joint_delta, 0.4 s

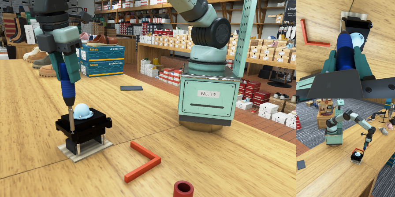R joints -42 50 14 67 -16 76 -17, 382 390 264, -5 -21 -98, 97 -24 0, 34. Camera 81 870 389, 17 -93 -32, -98 -19 4

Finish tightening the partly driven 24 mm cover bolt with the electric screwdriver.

R500504500498500499499490
